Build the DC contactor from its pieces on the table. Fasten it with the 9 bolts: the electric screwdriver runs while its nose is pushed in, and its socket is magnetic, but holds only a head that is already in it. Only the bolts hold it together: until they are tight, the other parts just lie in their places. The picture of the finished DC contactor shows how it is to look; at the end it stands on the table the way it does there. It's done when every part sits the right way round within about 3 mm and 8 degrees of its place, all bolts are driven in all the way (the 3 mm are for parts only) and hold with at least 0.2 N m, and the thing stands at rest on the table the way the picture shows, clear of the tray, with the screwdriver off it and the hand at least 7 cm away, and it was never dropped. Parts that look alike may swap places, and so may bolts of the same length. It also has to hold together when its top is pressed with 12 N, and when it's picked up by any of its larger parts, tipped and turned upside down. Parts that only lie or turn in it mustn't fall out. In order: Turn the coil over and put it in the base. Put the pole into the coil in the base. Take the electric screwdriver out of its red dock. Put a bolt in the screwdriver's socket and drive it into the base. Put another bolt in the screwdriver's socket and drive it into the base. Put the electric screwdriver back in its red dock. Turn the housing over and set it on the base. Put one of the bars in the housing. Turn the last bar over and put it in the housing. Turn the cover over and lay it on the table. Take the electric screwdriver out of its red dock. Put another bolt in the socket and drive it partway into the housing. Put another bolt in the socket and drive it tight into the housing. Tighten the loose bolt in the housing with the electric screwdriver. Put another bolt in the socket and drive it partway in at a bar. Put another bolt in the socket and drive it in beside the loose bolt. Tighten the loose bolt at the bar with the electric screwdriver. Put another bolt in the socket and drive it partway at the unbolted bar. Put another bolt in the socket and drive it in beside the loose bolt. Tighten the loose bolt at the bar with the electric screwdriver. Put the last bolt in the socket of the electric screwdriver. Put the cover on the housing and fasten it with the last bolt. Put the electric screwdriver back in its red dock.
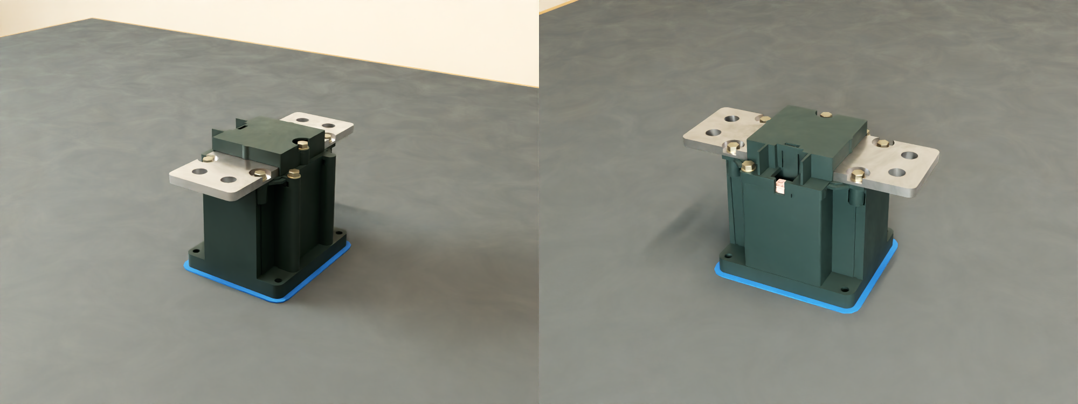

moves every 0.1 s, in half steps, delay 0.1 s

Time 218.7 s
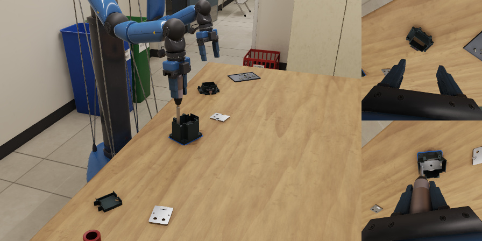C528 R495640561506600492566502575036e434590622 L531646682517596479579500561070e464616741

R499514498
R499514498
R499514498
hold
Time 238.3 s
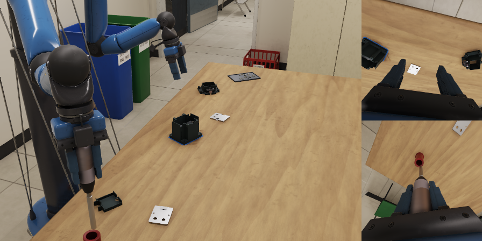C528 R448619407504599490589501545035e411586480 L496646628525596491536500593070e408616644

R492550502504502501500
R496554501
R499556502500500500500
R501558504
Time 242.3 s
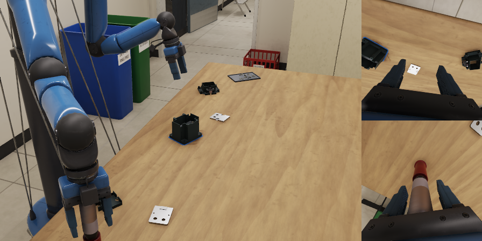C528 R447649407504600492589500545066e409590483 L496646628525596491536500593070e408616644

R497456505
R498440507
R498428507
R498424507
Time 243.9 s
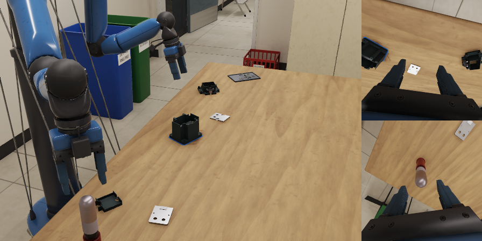C528 R446624409504600492589500545066e410589482 L496646628525596491536500593070e408616644

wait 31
R500500506500498500500 L504502505500498500500
R499498517498496499500 L509504514501494502522
R500496534493492496500 L515508529499488504500
R500496548490488495500 L522514545500484506500
R502500566489484493500 L530518562500478508500
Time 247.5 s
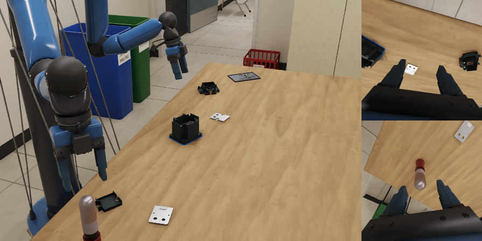C528 R446623414506599489587500549066e408595489 L499647632523597492530501595074e411617643

R503502585487480491500 L536518577501472510500
R503506593487478491500 L540518584502468512500
R502510596492478494500 L543520587502468512500
R503516597494478495500 L545520586502468512500
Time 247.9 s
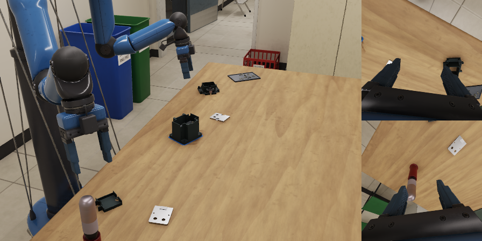C528 R446624430514597481580500560066e403605502 L506651647517598496512502599092e420617642

R501520598497478497500 L546518588502466512500
R503524599499478498500 L545518586501466510500
R505526599502478499500 L543518585501468510500
R503524599502478499500 L540516576501472510500
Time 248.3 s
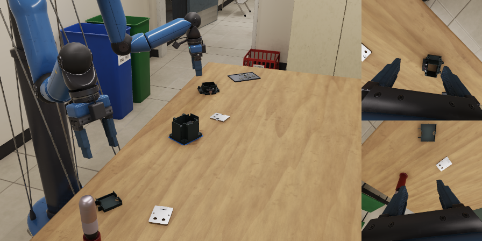C528 R447629455520596481567501574066e394614523 L517656669508600500483502599092e440614649

R502524602500478500500 L533514561500476508500
R501526600500478500500 L524510545502482506500
R499530599502478501500 L516504531501488504500
R500536594502478501500 L507500517501494502500
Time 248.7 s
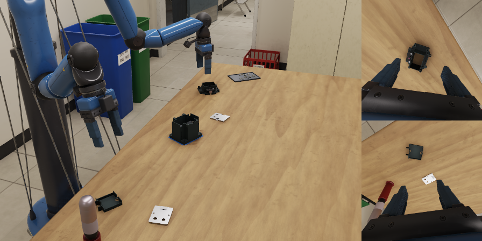C528 R448634477523596484554501584066e384617538 L524659681501600500467500594092e450611654

R500542588502480501500 L502500506
R501540577502482501500
R501534565502484501500
R500524548502490499500
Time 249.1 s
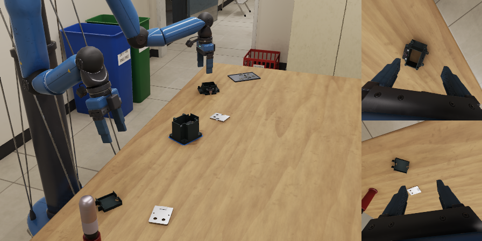C528 R448642494523597488542501591066e376617546 L525659683501600501465500594092e450611654

R500516534502494499500
R500508519502496499500
hold
hold
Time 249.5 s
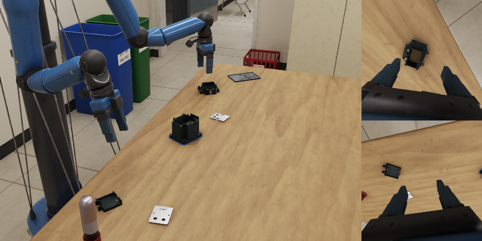C528 R448646502524597491536500593066e370616549 L525659683501600501466500594092e450611654

hold
hold
hold
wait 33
L502500499500496500500
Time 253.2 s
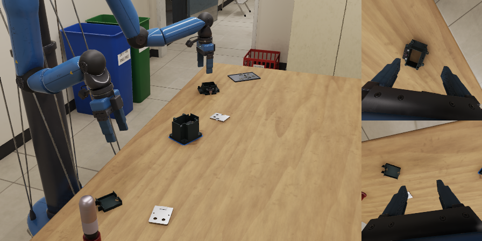C528 R448646502524597491536500593066e370616548 L525659683501600501466500594092e450611654

L501502498502490499497
L503506497502480499500
L503510495504468499500
L505514494506456498497
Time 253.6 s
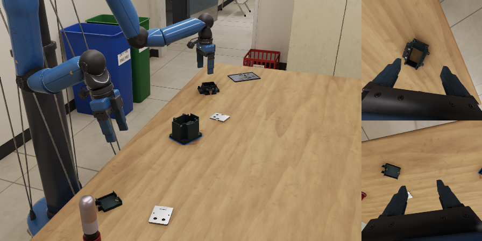C528 R448646502524597491536500593066e370616548 L525660682501600502455499589089e450611654

L506518494505444496500
L508520491505438496497
L508520491505436496500
L508520491505434496497
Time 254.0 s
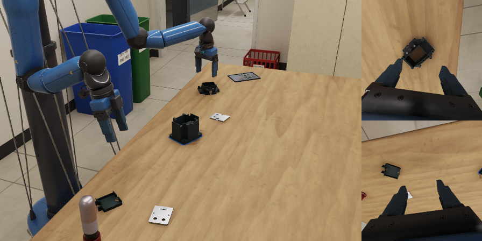C528 R448646502524597491536500593066e370616548 L527665680502600507417497556083e450611652

L508520491507432496500
L506520492508434498497
L506520494505438496500
L506516494505444496500
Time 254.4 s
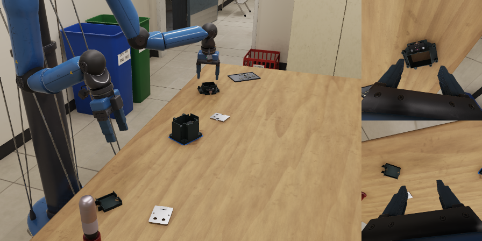C528 R448646502524597491536500593066e370616548 L529670678499599512400498509077e452611651

L505512494504454499500
L503508495504466499500
L501506496501478498500
L501504498501488498503
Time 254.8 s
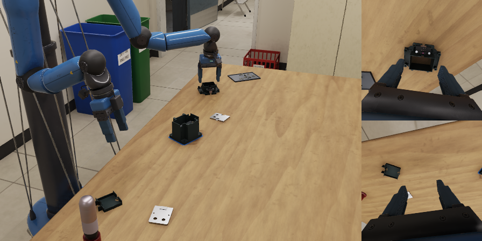C528 R448646502524597491536500593066e370616548 L530672677497599514402500481077e454610651

hold
L500500500500498500500
hold
L500500500500500500503
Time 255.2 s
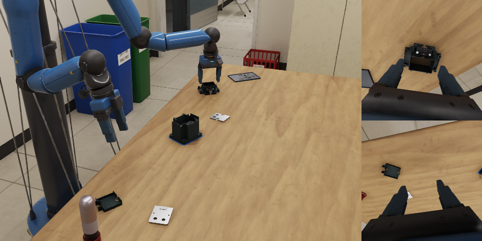C528 R448646502524597491536500593066e370616548 L530672677497599514402500479080e454610650

L500498500500502500497
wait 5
L500500500500500500503
hold
hold
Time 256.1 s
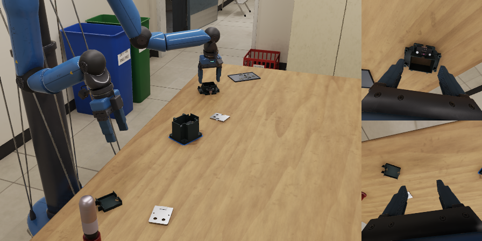C528 R448646502524597491536500593066e370616548 L530672677497599514402500479077e454610650

hold
L500500500500500500497
hold
hold
hold
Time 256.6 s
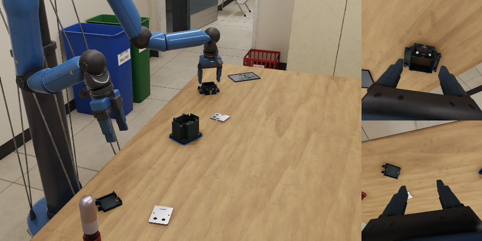C528 R448646502524597491536500593066e370616548 L530672677497599514402500479077e454610650

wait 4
L500498500500500500503
hold
L500500500
L500500500500500500497
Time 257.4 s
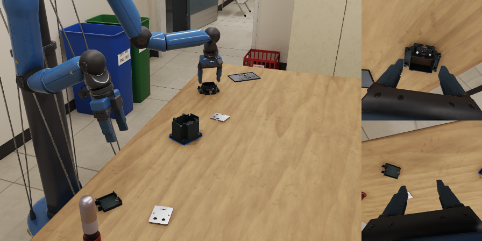C528 R448646502524597491536500593066e370616548 L530672677497599514402500479080e454610650

hold
hold
hold
hold
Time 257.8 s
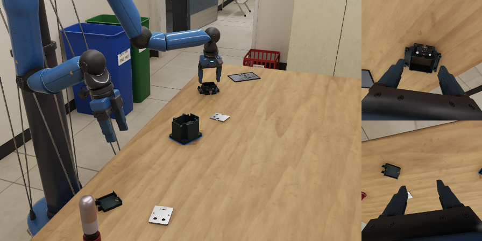C528 R448646502524597491536500593066e370616548 L530672677497599514402500479077e454610650

hold
hold
hold
L498500501500500500503
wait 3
L500502500500500500503
L500506500500500500497
L500512500
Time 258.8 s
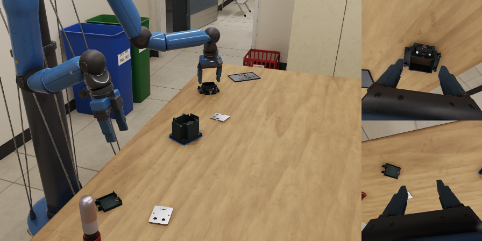C528 R448646502524597491536500593066e370616548 L530672677497599514402500479080e454610650

L499518502
L499522504
L499522504
L499520502
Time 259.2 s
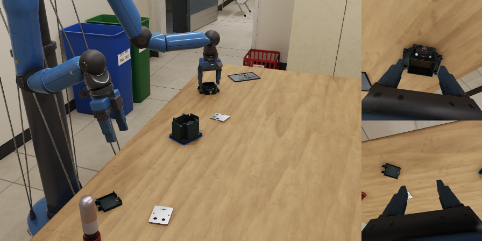C528 R448646502524597491536500593066e370616548 L529676678497599514402500479077e454610651

L500512500
L500506500
L500502500500500500503
hold
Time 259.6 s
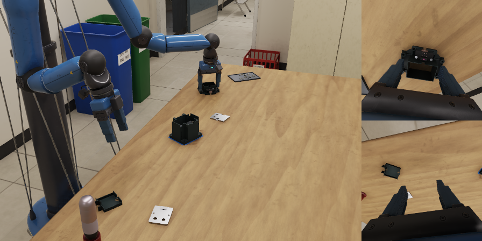C528 R448646502524597491536500593066e370616548 L529680678497599514402500479077e454610651

hold
L500500500500500500497
hold
hold
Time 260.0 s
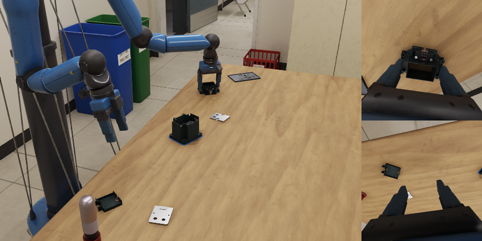C528 R448646502524597491536500593066e370616548 L529680678497599514402500479080e454610651

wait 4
L500498500500500500503
L499496502
hold
L498500501500500500497
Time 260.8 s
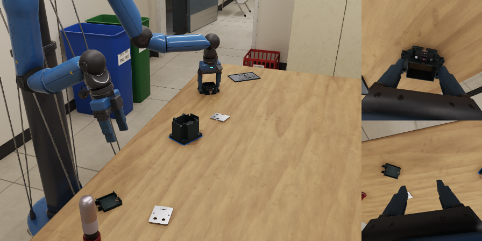C528 R448646502524597491536500593066e370616548 L529679678497599514402500479080e454610651

hold
hold
hold
hold
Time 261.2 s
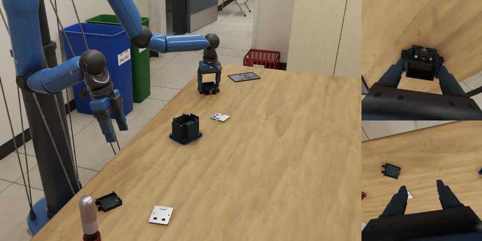C528 R448646502524597491536500593066e370616548 L529679678497599514402500479077e454610651

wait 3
L500498500500500500503
hold
L500500500500500500460
L500500500500500500460
L500500500500500500460
hold
hold
L500498500500500500460
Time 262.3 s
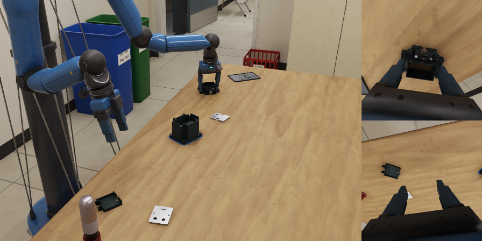C528 R448646502524597491536500593066e370616548 L529679678497599514402500479067e454610651

L500498500500500500490
L500500500500500500490
L500500500500500500490
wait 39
R501500504502500501500 L500494500
R505498509506500500500 L500484500
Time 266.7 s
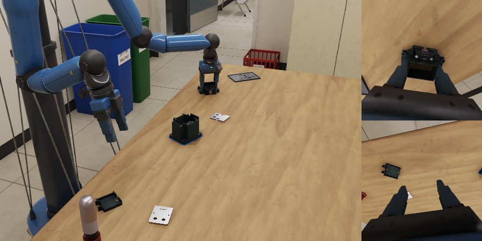C528 R448646502524597491536500593066e370616548 L529679678497599514402500479058e454610651

R510496518514500498526 L499474496498500499500
R515496529524500497500 L496466487494502500500
R521496542532500496500 L489458472485502500500
R528496552539498496500 L483454453477504501500
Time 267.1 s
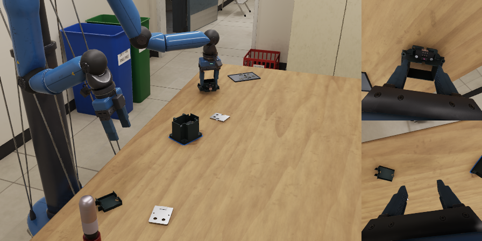C528 R451645507525597505536486592082e374617546 L529673676497599510402499480058e452610651

R530494558544498495500 L476456436471506501500
R533492561549500495500 L470464421463508503500
R534492563549500495500 L464472411457508503500
R534490563548500494500 L464474404453508504500
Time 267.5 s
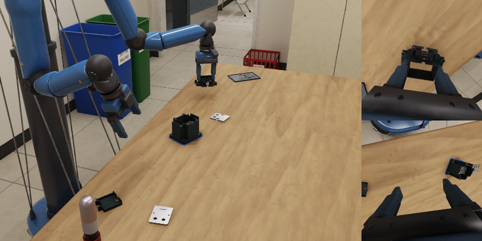C528 R457644519528590533535459584092e378617543 L524665664497599490401495485058e448612650

R534488563550500493500 L463474400451510505500
R535488558551500495500 L463470399452510506500
R534488556551500495500 L461470399452508508500
R533486555548500494500 L459470400452508508500
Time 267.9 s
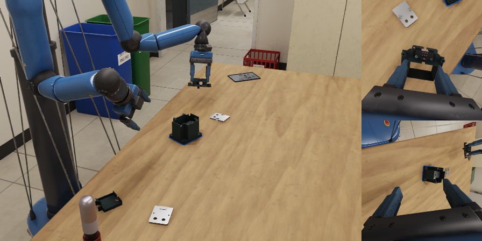C528 R465642532531571563533430563092e382617541 L516659642492590457401488495058e443614648

R534486556548500494500 L457468400452508508500
R535484558549502495500 L457466402453508510500
R534482556549502495500 L457466402454508512500
R533484555548500494500 L459466402454508512500
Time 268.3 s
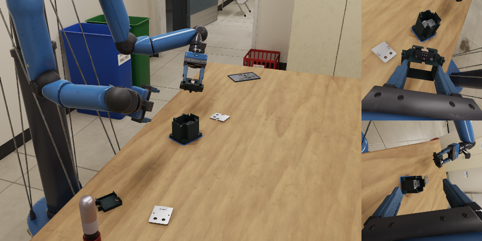C528 R472639544534542584530410533092e385617539 L506652620483570430402482506058e438615646

R530486549544500495500 L459468402454508512500
R525488540538502495500 L462468403454508514500
R521490535530502495500 L463466407454506514500
R516494531520500498500 L464466411455506516500
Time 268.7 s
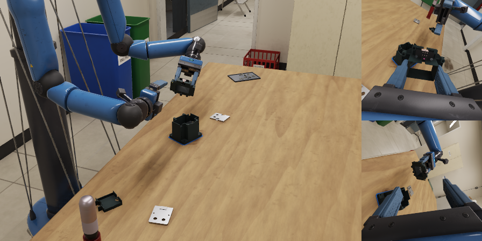C528 R479636555535511593526403501092e388617538 L498645599472540413405477520058e434616643

R513496529512500498500 L468468418459506515500
R511500528 L473474431466504512500
R511500528 L478480448476502510500
R509498529 L486486467483502507500
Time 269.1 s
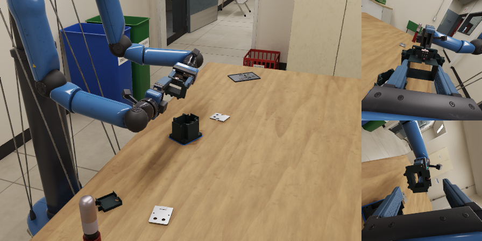C528 R482635562535500594524403491092e390616538 L490638581465510407408475531058e433616641

R508498525 L492492481489502504500
R505500517 L496496493494500502500
R505500509 L499500498
R501500504
